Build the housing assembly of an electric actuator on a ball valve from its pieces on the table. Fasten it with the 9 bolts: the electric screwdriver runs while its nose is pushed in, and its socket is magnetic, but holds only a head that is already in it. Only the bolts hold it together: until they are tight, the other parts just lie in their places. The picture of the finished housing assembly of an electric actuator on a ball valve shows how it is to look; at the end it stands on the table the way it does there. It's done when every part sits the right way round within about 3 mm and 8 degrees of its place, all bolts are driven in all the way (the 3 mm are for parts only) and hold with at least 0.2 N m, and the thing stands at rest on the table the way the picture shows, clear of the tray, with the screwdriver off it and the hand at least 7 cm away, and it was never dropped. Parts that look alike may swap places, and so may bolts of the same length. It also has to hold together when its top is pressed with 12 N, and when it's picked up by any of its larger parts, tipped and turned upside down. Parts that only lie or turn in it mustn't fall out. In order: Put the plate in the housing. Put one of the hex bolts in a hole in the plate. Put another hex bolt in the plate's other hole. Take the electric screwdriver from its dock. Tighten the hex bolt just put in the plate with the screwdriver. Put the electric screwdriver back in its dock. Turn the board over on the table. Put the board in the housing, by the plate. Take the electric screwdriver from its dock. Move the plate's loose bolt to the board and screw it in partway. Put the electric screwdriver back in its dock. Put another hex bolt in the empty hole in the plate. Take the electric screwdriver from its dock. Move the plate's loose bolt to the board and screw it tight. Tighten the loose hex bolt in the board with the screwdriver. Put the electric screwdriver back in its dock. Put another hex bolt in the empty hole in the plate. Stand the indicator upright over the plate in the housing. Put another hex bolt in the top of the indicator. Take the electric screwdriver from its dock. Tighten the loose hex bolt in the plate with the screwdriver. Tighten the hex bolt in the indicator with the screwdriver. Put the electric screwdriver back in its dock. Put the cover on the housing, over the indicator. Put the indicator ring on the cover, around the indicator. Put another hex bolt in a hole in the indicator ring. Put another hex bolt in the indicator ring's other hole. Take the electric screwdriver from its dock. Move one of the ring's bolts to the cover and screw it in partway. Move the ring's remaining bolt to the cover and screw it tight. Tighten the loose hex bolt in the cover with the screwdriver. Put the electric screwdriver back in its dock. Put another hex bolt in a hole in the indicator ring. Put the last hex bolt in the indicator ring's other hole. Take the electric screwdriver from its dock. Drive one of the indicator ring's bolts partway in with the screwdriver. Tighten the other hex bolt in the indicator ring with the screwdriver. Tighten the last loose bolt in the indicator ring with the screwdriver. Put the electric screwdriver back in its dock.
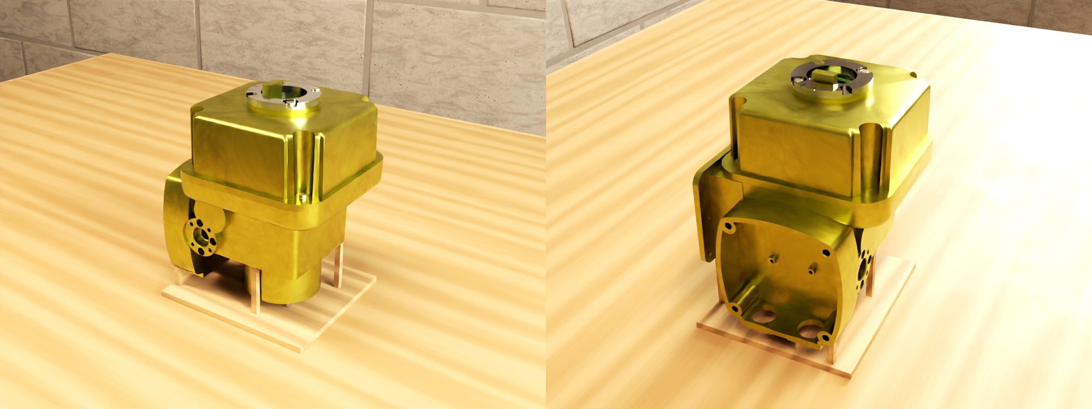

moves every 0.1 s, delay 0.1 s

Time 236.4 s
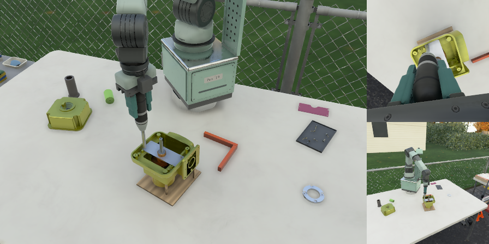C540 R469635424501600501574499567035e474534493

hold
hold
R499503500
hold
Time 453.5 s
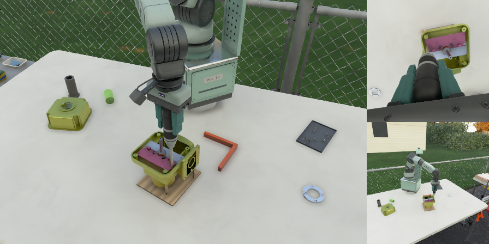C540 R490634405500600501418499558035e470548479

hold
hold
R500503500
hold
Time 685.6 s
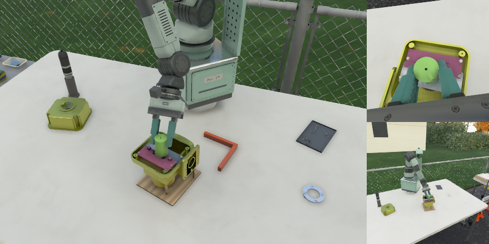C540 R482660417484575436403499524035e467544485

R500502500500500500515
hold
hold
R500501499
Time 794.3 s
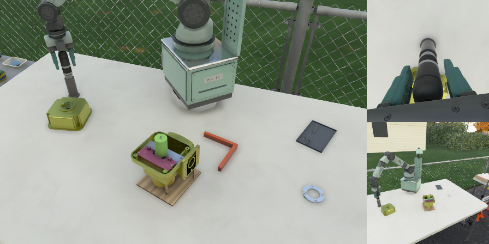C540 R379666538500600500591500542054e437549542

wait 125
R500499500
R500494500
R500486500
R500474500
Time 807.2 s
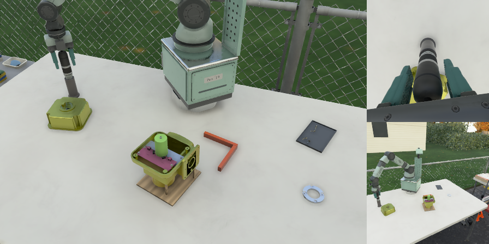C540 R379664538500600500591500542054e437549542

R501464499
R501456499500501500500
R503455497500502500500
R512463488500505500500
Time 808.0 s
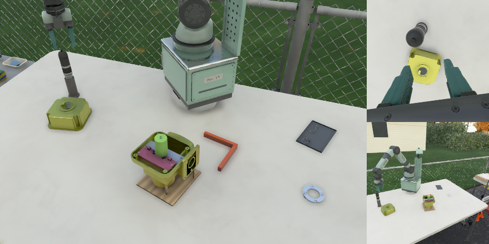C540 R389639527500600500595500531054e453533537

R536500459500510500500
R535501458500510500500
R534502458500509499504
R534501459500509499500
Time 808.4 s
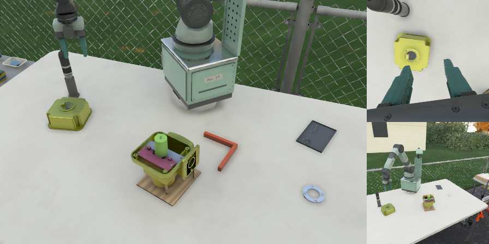C540 R404640509500600500599500517054e462528529

R535500459500510500500
R535500459500510500500
R537500458500510500497
R536499459499509500500
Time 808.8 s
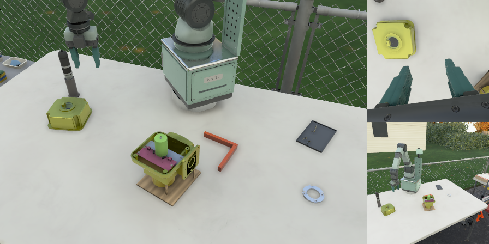C540 R418640492500600500600500503058e469525522

R536498458499509500500
R536499459500510499500
R536499458500510499500
R536500458500510500500
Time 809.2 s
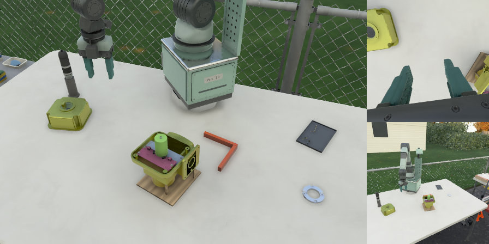C540 R433639474500600500599500488055e476524515

R536500458500510500500
R536499458500509500500
R536499459499509499500
R537500459499510499500
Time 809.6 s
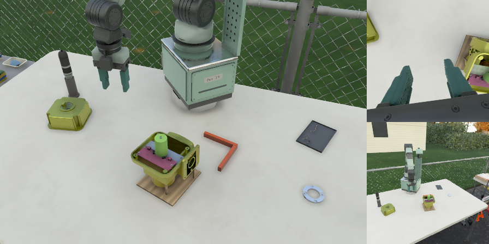C540 R448639456500600500597500475055e481525507

R537501460500510500500e515506477
R537501458500510500500
R536501459500510500500
R536500458500510500500
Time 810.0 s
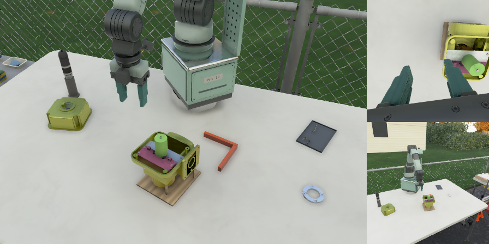C540 R463639439500600500592500461055e487527498

R535501458499509500504
R532506461499509500500
R529514467499509500500
R521522479500508500497
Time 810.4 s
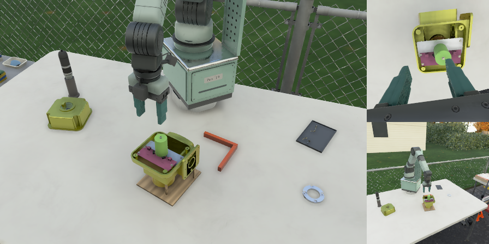C540 R477641422500600500586500449059e492532487

R512526489500506499500
R504522496
R501513498499501500500
R500506499
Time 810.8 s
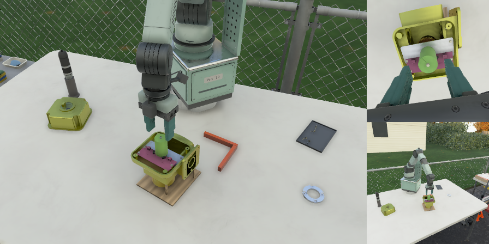C540 R482650418500600500582500443056e494538479

R500502500
hold
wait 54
R500501500500500500495
R500504500
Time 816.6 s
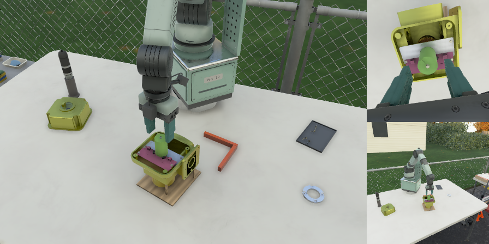C540 R482651418500600500582500443056e494539479

R500508500500500500490
R500513500
R501517501
R501515501
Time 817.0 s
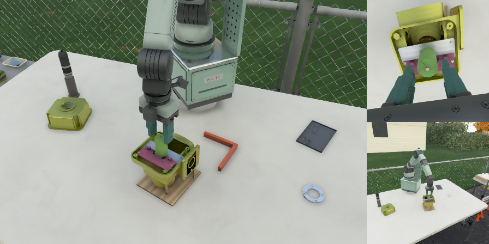C540 R482654418500600500582500443046e494540477

R500511500
R499506500
R499503500
R500501499
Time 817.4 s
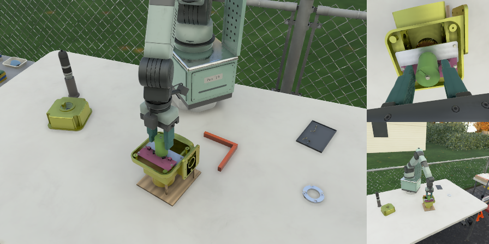C540 R482659418500600500582500443046e493542475

hold
hold
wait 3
R500500501
hold
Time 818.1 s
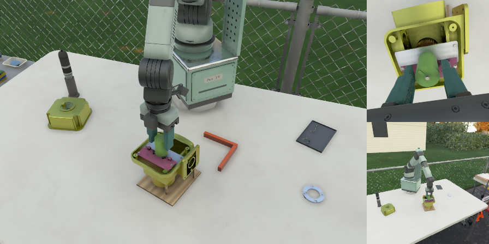C540 R482659418500600500582500443046e493543475

R499500501
hold
hold
hold
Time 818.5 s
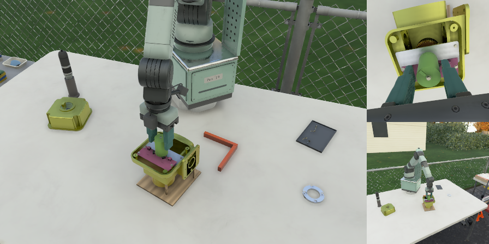C540 R482659418500600500582500443046e493543475

hold
hold
hold
hold
R501500499
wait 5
R500500500500500500460
R500500500500500500460
R500500500500500500460
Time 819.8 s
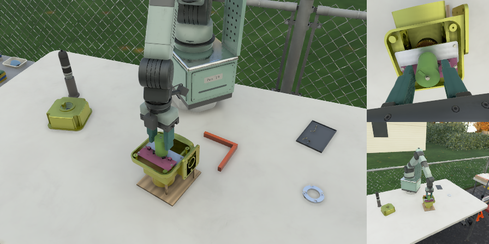C540 R482659418500600500582500443046e493543475

R500500500500500500462
hold
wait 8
R500500500500498500500
R500500500500496500500
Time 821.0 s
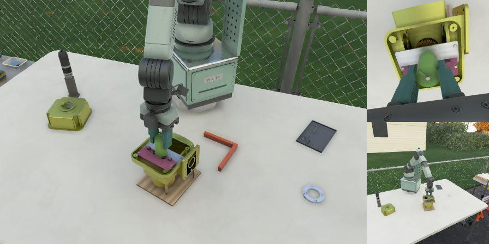C540 R482659418500600500582500443035e493543475

R500500500500495500500
R500500500500494500500
R500500500500494500500
R500500500500493500500
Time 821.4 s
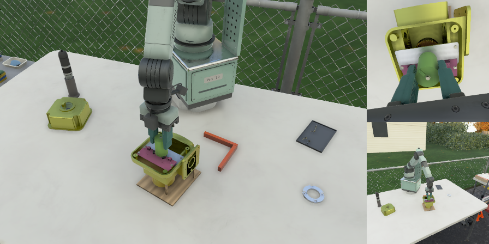C540 R482659418500600500585500447035e493543475

R500500500500494500500
R500500500500500500500
hold
hold
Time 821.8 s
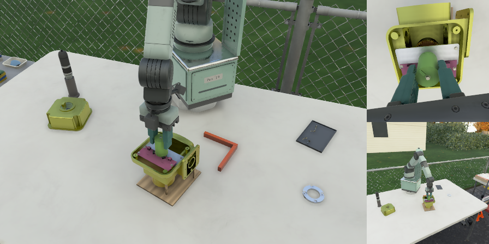C540 R482659418500600500587500451035e492543475

hold
hold
hold
hold
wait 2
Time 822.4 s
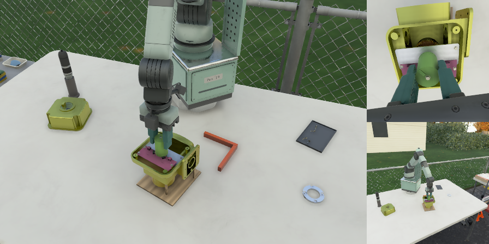C540 R482659418500600500587500450035e492543475

hold
hold
hold
hold
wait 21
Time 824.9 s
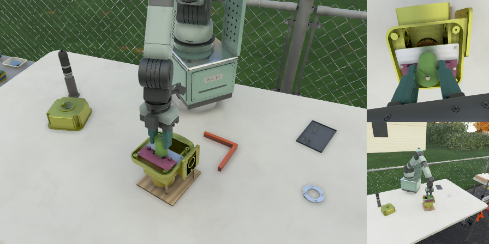C540 R482659418500600500586500450035e492543475

hold
hold
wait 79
R500500500500499500500
hold
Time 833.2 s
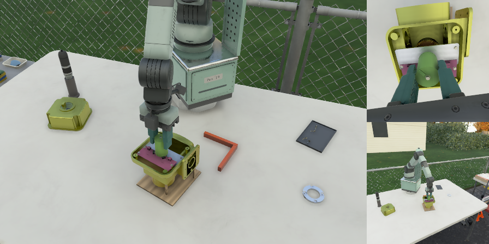C540 R482659418500600500586500449035e492543475

R500500500500498500500
hold
R500500500500497500500
hold
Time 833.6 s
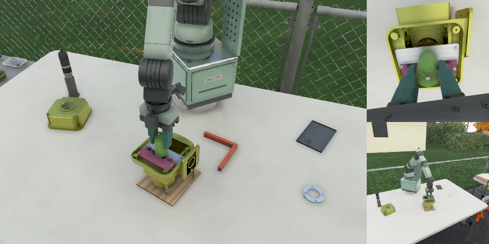C540 R482659418500600500587500450035e492543475

hold
R500500500500498500500
hold
R500500500500498500500
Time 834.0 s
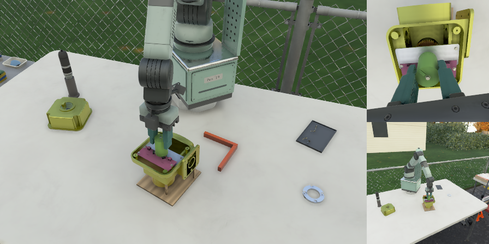C540 R482659418500600500588500452035e492543475

R500500500500498500500
hold
hold
hold
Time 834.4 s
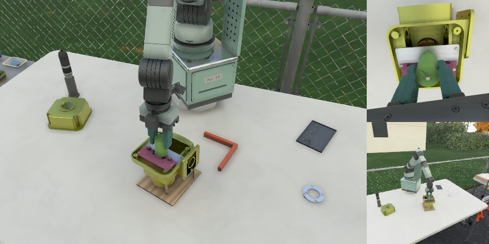C540 R482659418500600500588500453035e492543475

hold
hold
hold
hold
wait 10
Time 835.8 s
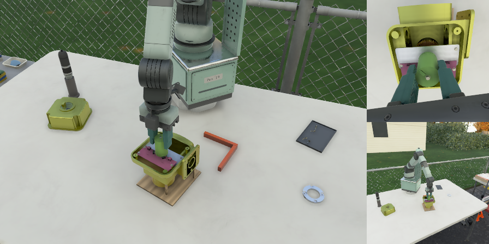C540 R482659418500600500588500453035e492543475

hold
hold
hold
hold
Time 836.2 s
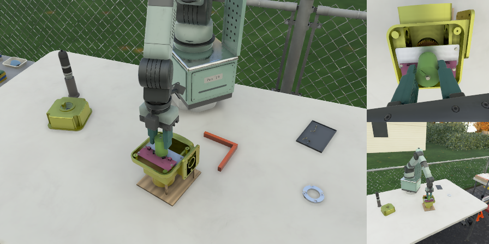C540 R482659418500600500588500453035e492543475

hold
hold
hold
hold
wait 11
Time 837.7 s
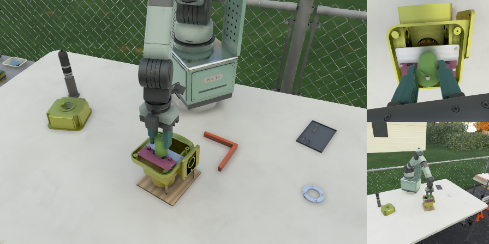C540 R482659418500600500588500453035e492543475

hold
hold
hold
hold
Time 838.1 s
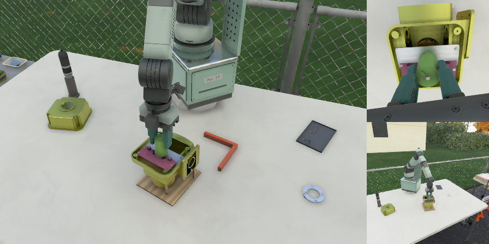C540 R482659418500600500588500453035e492543475

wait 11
R500500501500500500515
hold
R500500500
hold
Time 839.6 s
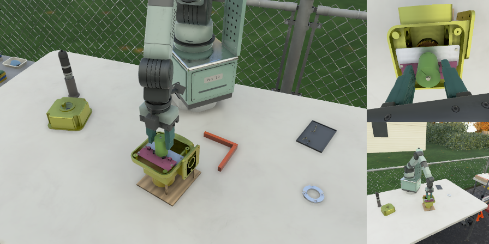C540 R482660418500600500589500453050e492543475

hold
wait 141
R500499500
R500495500
R501489500
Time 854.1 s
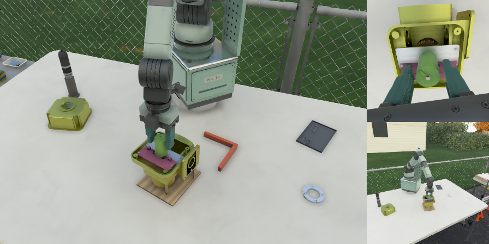C540 R482659418500600500589500453050e492543475

R501480500
R499472501500501500503
R493464505500505500500
R486461511500509500500
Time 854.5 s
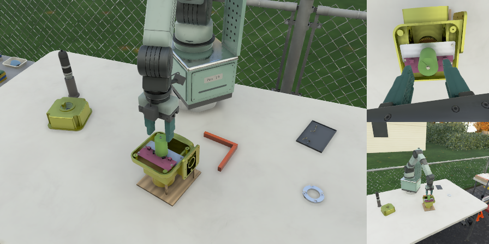C540 R482650419500600499588500452052e492539479

R475470520500511500494
R467484527501512500500
R461494532501512500500
R457498534500512500500
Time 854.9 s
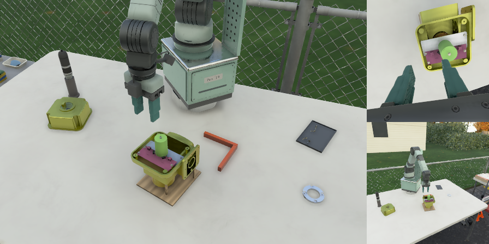C540 R471639428500600500579500439047e491532489

R457499533500511500500
R458499532500512500497
R457499533500512500500
R458500533500512500500
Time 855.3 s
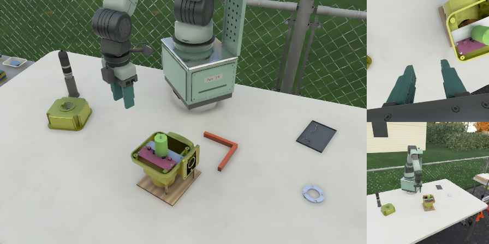C540 R453639442500600499567499426044e486529496

R458501534501512500500
R458501534501512500500
R458502533500511500500
R457502533500511500497
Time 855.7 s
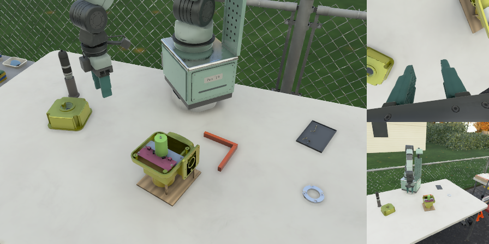C540 R435639456500600500554500416044e479528501

R458501534500512500500
R458501534500512501496
R458501534500512501500
R457501534501512500500
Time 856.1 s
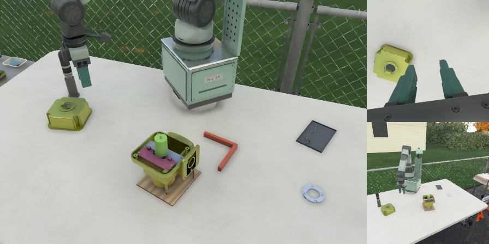C540 R418640470500600499539500408040e472529505

R458502534501512500500
R460505532500511500500
R463510531500512500503
R467516527500512500500
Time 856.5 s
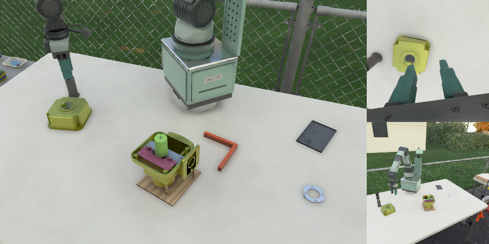C540 R401641484500600500522500403040e463533508

R472524523500512501500
R475532520500512501496
R480541516500512500500
R483547514500512500500
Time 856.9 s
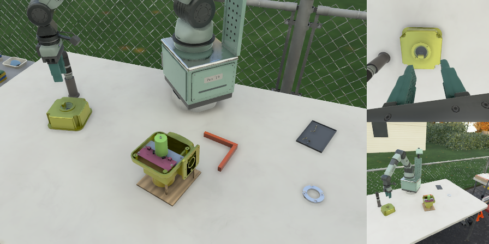C540 R390652494500600500505500400040e452540509

R487548511500511500500
R488544509500510501500
R491536507500508501500
R494530506500507500500
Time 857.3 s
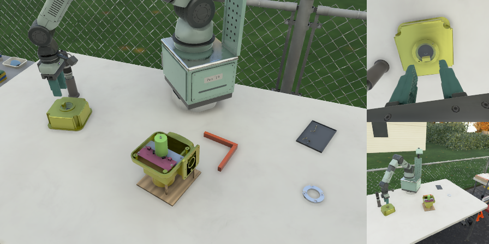C540 R384671498500600500490500401039e441552507

R497521504
R499514501
R499506500
hold
